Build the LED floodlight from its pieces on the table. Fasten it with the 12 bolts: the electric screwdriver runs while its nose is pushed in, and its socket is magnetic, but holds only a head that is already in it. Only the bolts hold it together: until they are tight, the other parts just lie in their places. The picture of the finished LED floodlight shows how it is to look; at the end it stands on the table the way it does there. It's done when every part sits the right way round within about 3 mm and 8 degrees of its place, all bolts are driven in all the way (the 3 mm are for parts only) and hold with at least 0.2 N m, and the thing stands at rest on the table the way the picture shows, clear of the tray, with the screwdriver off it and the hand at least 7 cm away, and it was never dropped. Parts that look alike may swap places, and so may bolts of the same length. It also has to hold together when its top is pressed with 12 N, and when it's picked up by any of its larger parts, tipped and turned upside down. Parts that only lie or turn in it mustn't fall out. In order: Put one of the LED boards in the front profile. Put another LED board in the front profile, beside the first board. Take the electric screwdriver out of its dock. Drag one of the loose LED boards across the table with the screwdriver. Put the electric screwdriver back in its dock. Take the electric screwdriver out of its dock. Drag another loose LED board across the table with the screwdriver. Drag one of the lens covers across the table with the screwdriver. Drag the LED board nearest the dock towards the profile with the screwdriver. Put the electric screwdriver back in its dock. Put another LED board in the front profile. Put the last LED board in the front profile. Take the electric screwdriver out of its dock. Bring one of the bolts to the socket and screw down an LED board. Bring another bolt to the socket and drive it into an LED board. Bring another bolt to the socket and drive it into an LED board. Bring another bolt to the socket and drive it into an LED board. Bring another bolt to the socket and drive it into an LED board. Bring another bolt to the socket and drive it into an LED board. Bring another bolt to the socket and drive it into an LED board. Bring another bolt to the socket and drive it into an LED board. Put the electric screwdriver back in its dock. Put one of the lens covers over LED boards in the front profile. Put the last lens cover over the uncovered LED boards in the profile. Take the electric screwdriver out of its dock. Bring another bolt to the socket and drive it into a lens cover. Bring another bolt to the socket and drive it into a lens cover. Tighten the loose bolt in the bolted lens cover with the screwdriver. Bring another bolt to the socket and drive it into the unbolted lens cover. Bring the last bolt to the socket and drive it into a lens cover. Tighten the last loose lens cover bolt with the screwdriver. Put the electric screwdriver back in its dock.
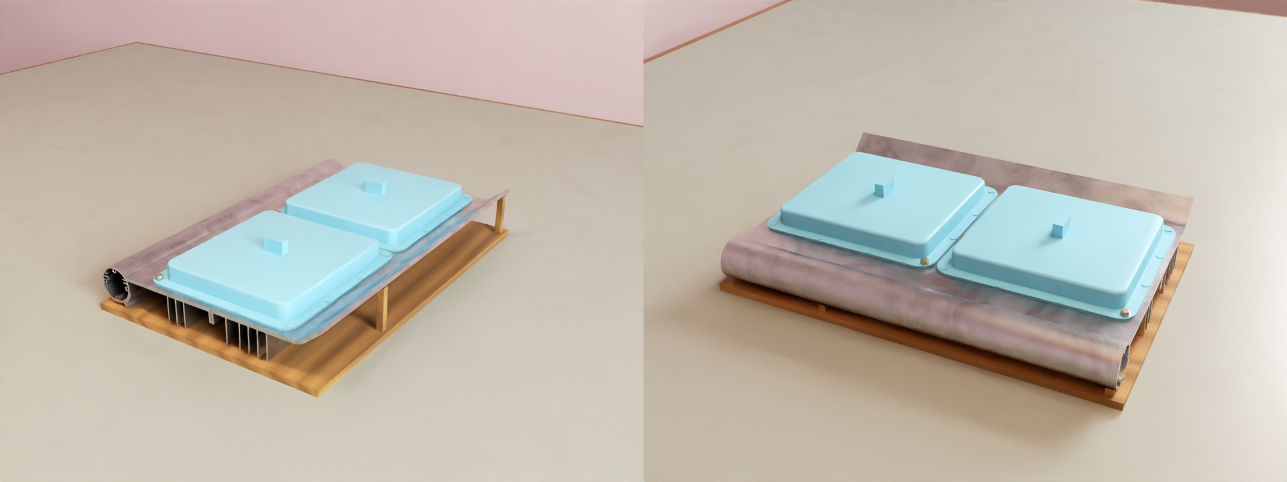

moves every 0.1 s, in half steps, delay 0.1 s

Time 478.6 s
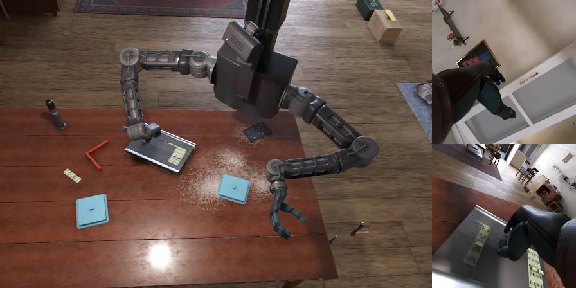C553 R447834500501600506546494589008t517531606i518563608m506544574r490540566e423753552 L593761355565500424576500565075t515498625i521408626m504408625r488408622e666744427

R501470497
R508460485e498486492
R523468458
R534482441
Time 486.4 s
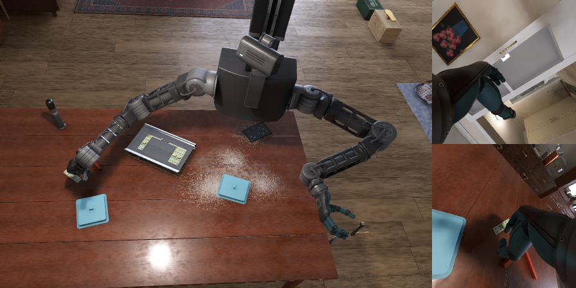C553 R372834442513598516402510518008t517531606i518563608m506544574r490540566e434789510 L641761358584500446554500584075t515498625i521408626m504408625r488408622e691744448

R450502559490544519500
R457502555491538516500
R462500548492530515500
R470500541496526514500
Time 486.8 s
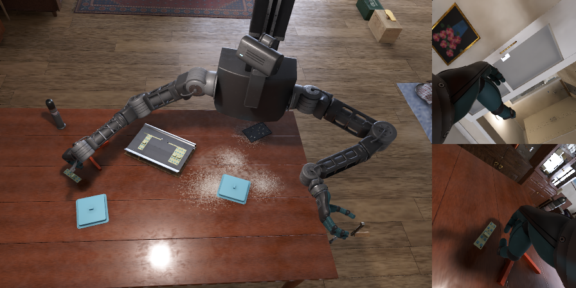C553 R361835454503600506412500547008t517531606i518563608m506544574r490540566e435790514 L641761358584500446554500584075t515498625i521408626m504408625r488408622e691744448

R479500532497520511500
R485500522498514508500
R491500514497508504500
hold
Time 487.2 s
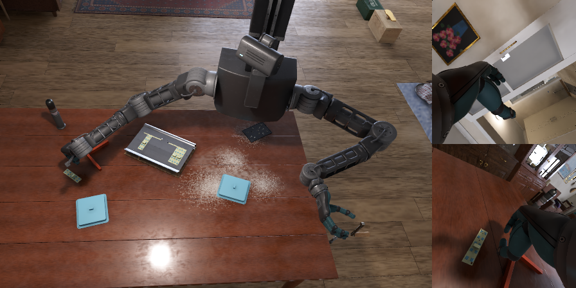C553 R356835461496600503419495559008t517531606i518563608m506544574r490540566e435791516 L641761358584500446554500584075t515498625i521408626m504408625r488408622e691744448

hold
hold
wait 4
R500508500501500502500
R500518500
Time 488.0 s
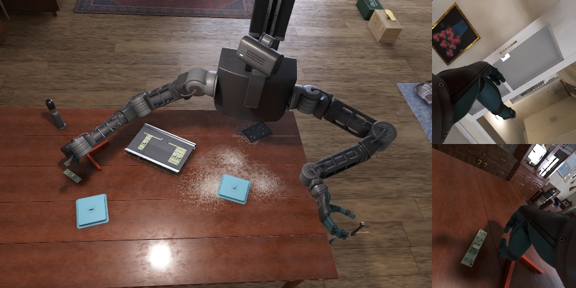C553 R356835461496600503420495559008t517531606i518563608m506544574r490540566e435791517 L641761358584500446554500584075t515498625i521408626m504408625r488408622e691744448

R500526500
R498526501
R498518501
R500508500
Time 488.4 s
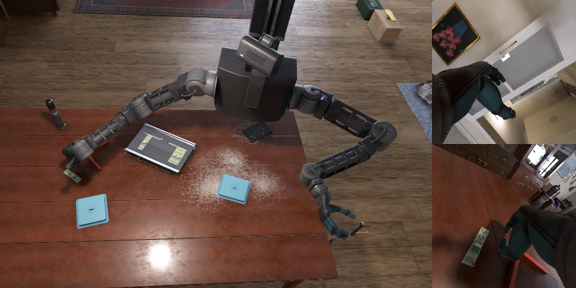C553 R356840461496600503420494559008t517531606i518563608m506544574r490540566e436793516 L641761358584500446554500584075t515498625i521408626m504408625r488408622e691744448

hold
hold
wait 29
R499510489
R499522478
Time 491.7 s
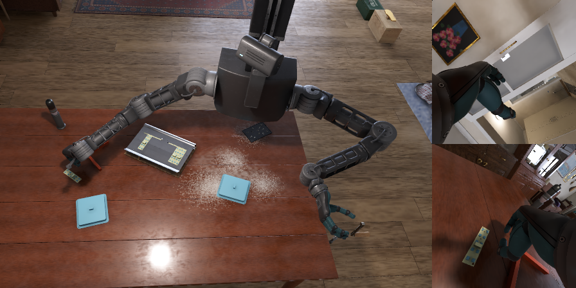C553 R356840461495600503420494559008t517531606i518563608m506544574r490540566e436793516 L641761358584500446554500584075t515498625i521408626m504408625r488408622e691744448

R498532467
R496536463
R495534466
R497530470500500500500
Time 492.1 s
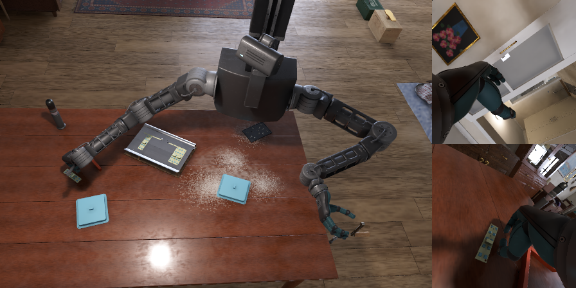C553 R355847454496600503420495559008t517531606i518563608m506544574r490540566e437794506 L641761358584500446554500584075t515498625i521408626m504408625r488408622e691744448

R498528480
R500522491
R499520498
R500518500
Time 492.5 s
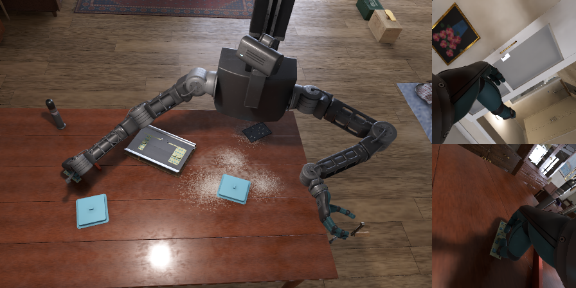C553 R355852450496600503420495559008t517531606i518563608m506544574r490540566e438794502 L641761358584500446554500584075t515498625i521408626m504408625r488408622e691744448

R502512499
hold
R500502500t500503501i500496500
Rt500504501i500495500
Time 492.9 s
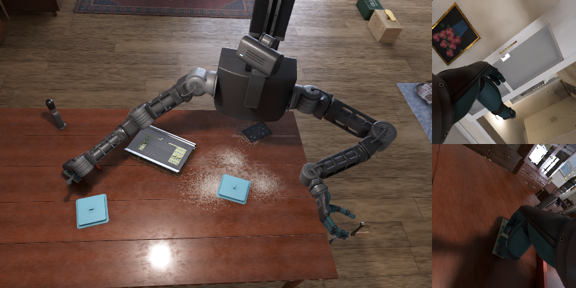C553 R355855450496600503420495559007t517531606i518563608m506544574r490540566e439794501 L641761358584500446554500584075t515498625i521408626m504408625r488408622e691744448

Ri501495500
Rt500503500i501494499
Ri501494499
Rt500497500i500494500
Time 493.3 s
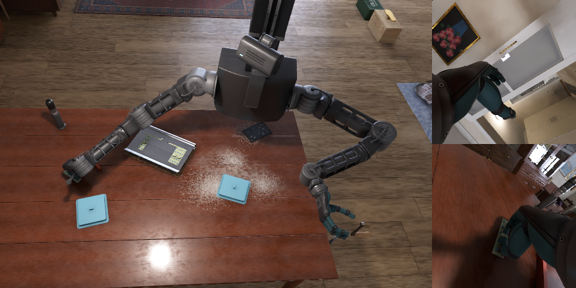C553 R355855450496600503420495559000t517535606i519557608m506544574r490540566e439794501 L641761358584500446554500584075t515498625i521408626m504408625r488408622e691744448

Rt501498500i500499500
Rt501502498i501498498m500500499r500500499
Rt501505498i501497498m500500497r500500497
hold
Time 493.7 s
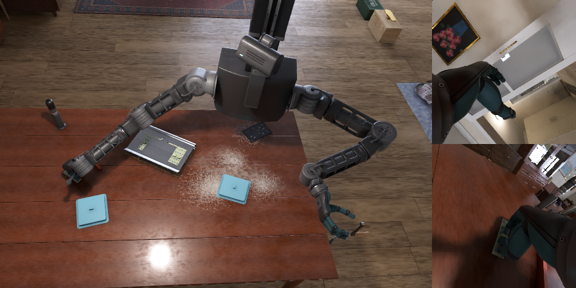C553 R355855450496600503420495559000t518535605i519554607m506544573r490540565e439794501 L641761358584500446554500584075t515498625i521408626m504408625r488408622e691744448

Rt500504499i500496498m500500497r500500497
Rm500500497r500500497
Rm500500497
Rm500500497r500500497
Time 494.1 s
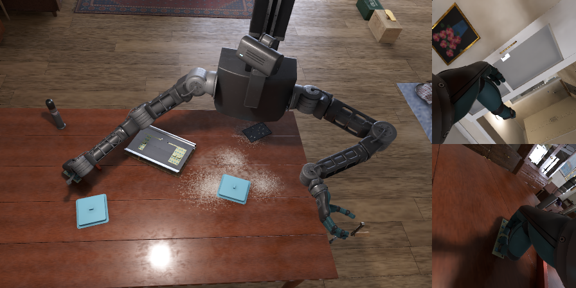C553 R355855450496600503420495559000t518535606i519554607m506544569r490540561e439794501 L641761358584500446554500584075t515498625i521408626m504408625r488408622e691744448

Rm500500497
Rm500500497r500501497
Rm500500497
Rm500500497r500501498
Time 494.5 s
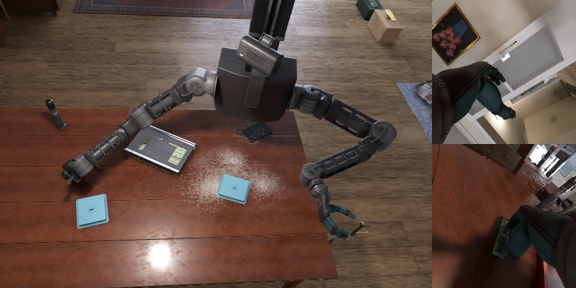C553 R355855450496600503420495559000t518535606i519554607m507544565r490541558e439794501 L641761358584500446554500584075t515498625i521408626m504408625r488408622e691744448

Rm500501498r500501498
Rr500501499
Rr500501499
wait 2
R500498500
R502484499
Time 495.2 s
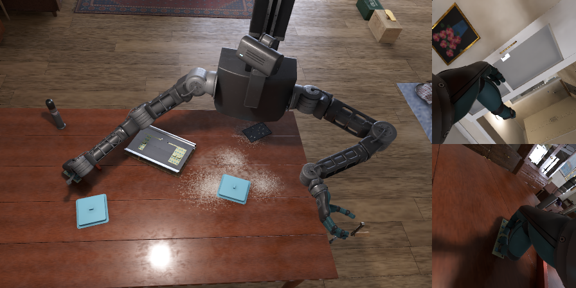C553 R355855450496600503420495559000t518535606i519554607m507545563r490543556e439794501 L641761358584500446554500584075t515498625i521408626m504408625r488408622e691744448

R502464499i501495498
R500444500
R498434501
R498426501e481476515
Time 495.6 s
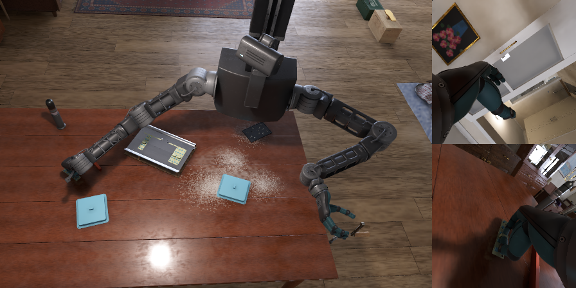C553 R355846450495600503420494559000t518535606i519554608m507545563r490543555e437793504 L641761358584500446554500584075t515498625i521408626m504408625r488408622e691744448

R498428501
R498440501
R500460500
R500480500
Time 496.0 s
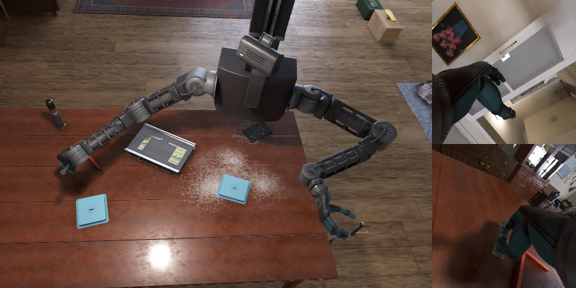C553 R355832450495600503420494559000t518535606i519554608m507545563r490543555e434789506 L641761358584500446554500584075t515498625i521408626m504408625r488408622e691744448

hold
hold
hold
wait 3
R501500493 B500500499
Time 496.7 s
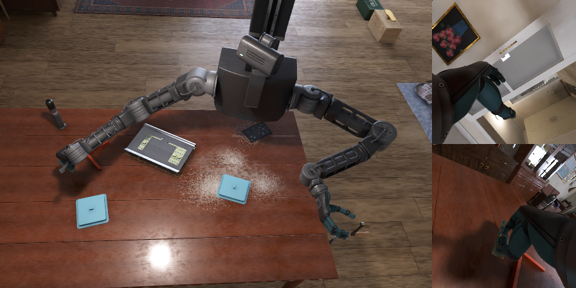C553 R355831450496600503420495559000t518535606i519554608m507545563r490543555e434788506 L641761358584500446554500584075t515498625i521408626m504408625r488408622e691744448

R503500485500498500500 B499500496
R507500476 B498500493
R510500467500496500500 B497499491
R511500458500494500500 B496499488
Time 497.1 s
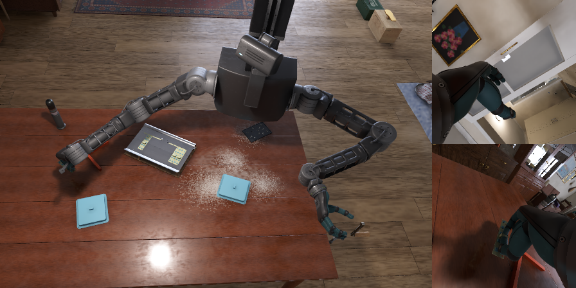C553 R355831450496600503420495560000t518535606i519554608m507545563r490543555e434788505 L639761357583500445555500583075t515498625i521408626m504408625r488408622e691744447

R514498449500494500500 B496499486
R519502442500494500500 B496499484
R521500434500492500500 B495499482
R523500429500492500500 B494499480
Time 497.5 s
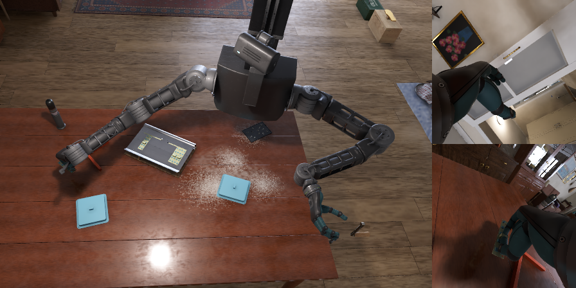C553 R355831449496600503419495559000t518535606i519554608m507545563r490543555e435788504 L631761356580500440560500580075t515498625i521408626m504408625r488408622e686744443

R523500424500492500500 B494498478
R523500421500490500500 B494498477
R524498419500490500500 B493498477
R529500419500490500500 B493498477
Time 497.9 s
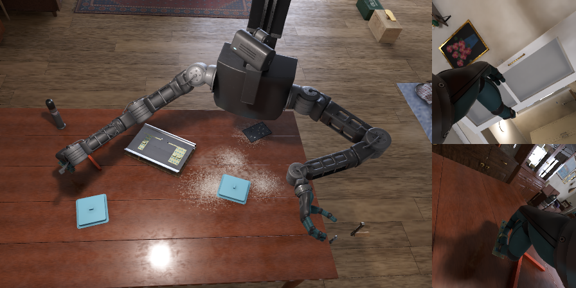C553 R355831449496600504419495559000t518535606i519554608m507545563r490543555e437787503 L621761355577500436564500577075t515498625i521408626m504408625r488408622e682744439

R527500419498490501500 B493498477
R524500419498490501500 B494497477
R524500423500492500500 B494497478
R522498427500492500500 B494498479
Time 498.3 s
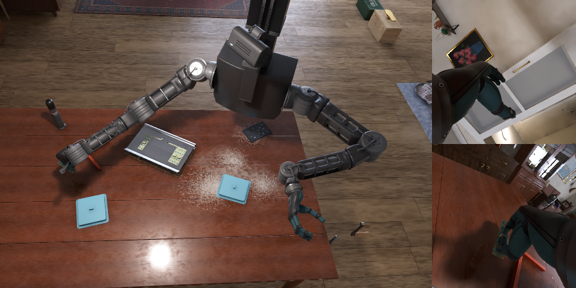C553 R355831449496600503419495559000t517535606i519554608m507545563r490543555e439783501 L608761354571500430570500571075t515498625i521408626m504408625r488408622e675744433

R525500432500492500500 B495498481
R521502438500492500500 B496498483
R516498446501494502500 B496498485
R516500455500496500500 B496498487
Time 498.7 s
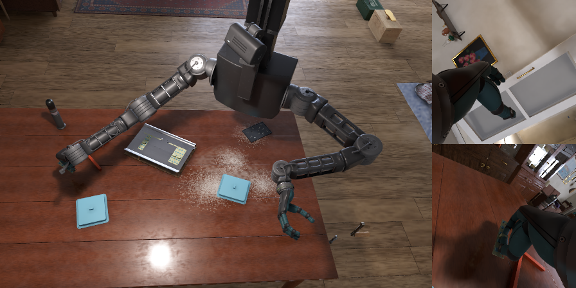C553 R355831449496600504419494559000t517535606i519554608m507545563r490543555e441778499 L599761354568500426574500568075t515498625i521408626m504408625r488408622e670744429

R514500463500496500500 B497499489
R508500473 B498499492
R506500481500498500500 B499499495
hold
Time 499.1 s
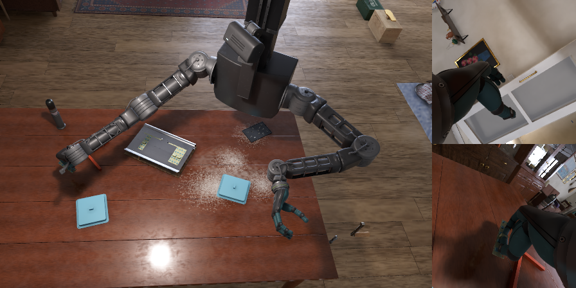C553 R355831449496600504420494559000t517535606i519554608m507545563r490543555e443773497 L594761355566500425575500566075t515498625i521408626m504408625r488408622e667744428

R502500499
R502502499i501495497
hold
hold
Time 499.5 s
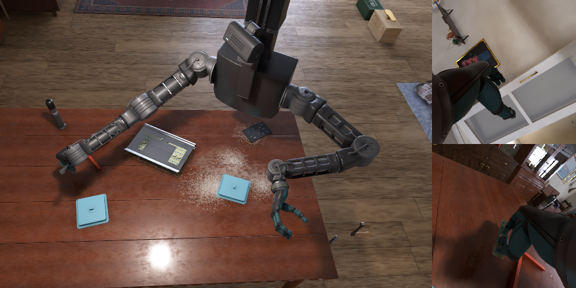C553 R355831449496600504419494559000t517535606i519554608m507545563r490543555e443773497 L594761355566500425575500566075t515498625i521408626m504408625r488408622e667744428

hold
hold
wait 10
Rt501504499
hold
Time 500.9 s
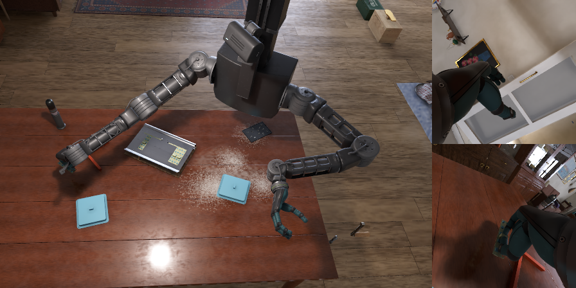C553 R355831449496600504419494559000t517535606i519554608m507545563r490543555e443773497 L594761355566500425575500566075t515498625i521408626m504408625r488408622e667744428

hold
R500494500503494496500
R497482499507480492500
R496468500513466486500
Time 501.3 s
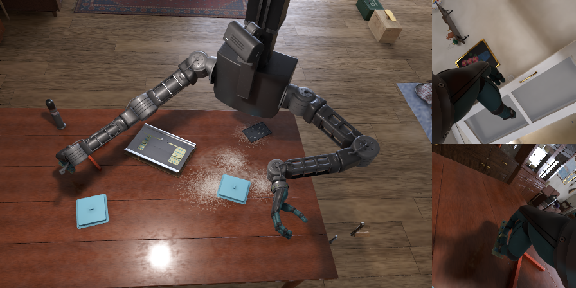C553 R355830449498600505417495556000t518535606i519554608m507545563r490543555e442773497 L594761355566500425575500566075t515498625i521408626m504408625r488408622e667744428

R496460500520452482500
R497454499524442480500
R504456500526438477500
R510460501527436479500
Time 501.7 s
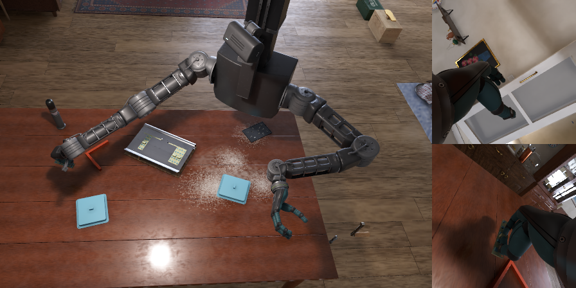C553 R355822449505598518404500527000t518535606i519554608m507545563r490543555e440773500 L594761355566500425575500566075t515498625i521408626m504408625r488408622e667744428

R513466502528436480500
R515472508528436480500
R518474508530438479500
R521478509531438481500
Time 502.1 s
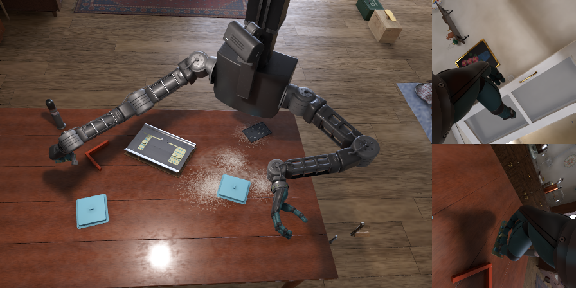C553 R358813451505590544404517476000t518535606i519554608m507545563r490543555e437774506 L594761355566500425575500566075t515498625i521408626m504408625r488408622e667744428

R523484508531436481500
R522488511531436481500
R523490513531438481500
R525494513531438481500
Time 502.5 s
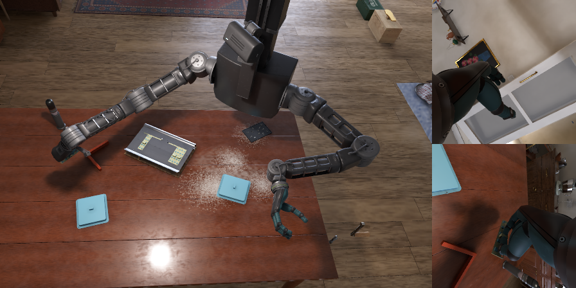C553 R362810454490577562428538442000t518535606i519554608m507545563r490543555e435776511 L594761355566500425575500566075t515498625i521408626m504408625r488408622e667744428

R526498515531438481500
R527502517530440479500
R527504517530440479500
R529508516530438479500e490502528
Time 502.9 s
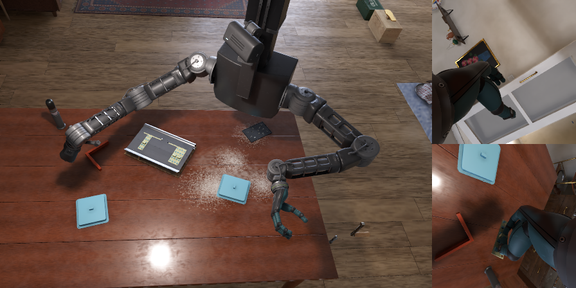C553 R367809457472567569461558429000t518535606i519554608m507545563r490543555e434777515 L594761355566500425575500566075t515498625i521408626m504408625r488408622e667744428

R530510518530438479500
R530514522531440477500
R533516523530440475500
R534518525528440476500
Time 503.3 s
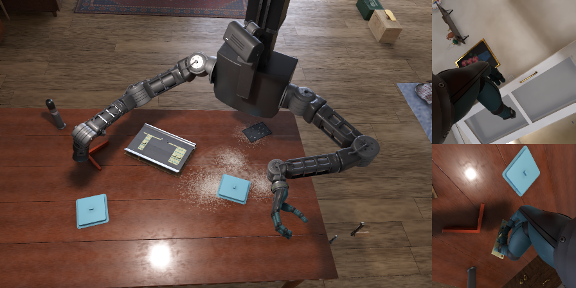C553 R373811462448557564509578438000t518535606i519554608m507545563r490543555e432779523 L594761355566500425575500566075t515498625i521408626m504408625r488408622e667744428

R537520526527440474500
R538524527528440471500
R536524528527440470500
R539526531524440469500
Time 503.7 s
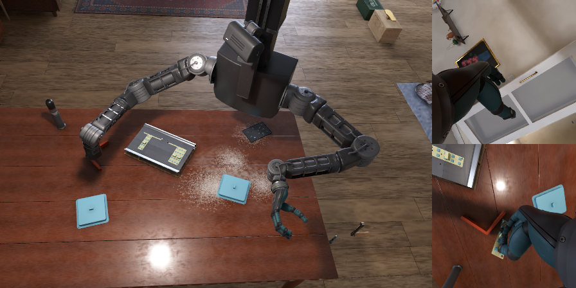C553 R380815466434556550543582464000t518535606i519554608m507545563r490543555e431780529 L594761355566500425575500566075t515498625i521408626m504408625r488408622e667744428

R544528535524442469500
R548530538523442467500e490490540
R550530537521442464500e483470541
R550530541520444462500e483466541
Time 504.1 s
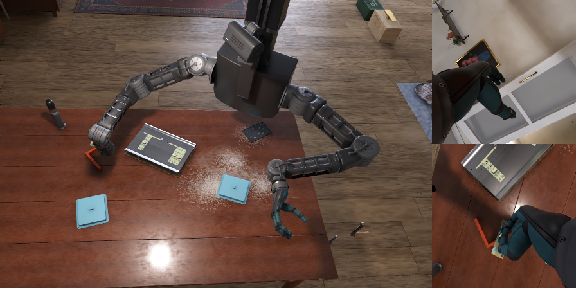C553 R390822473431567527571570509000t518535606i519554608m507545563r490543555e429777540 L594761355566500425575500566075t515498625i521408626m504408625r488408622e667744428

R552530545519446460500e486468537
R558528548517446456500
R561518549516446455500e492476536
R564510552515448453500
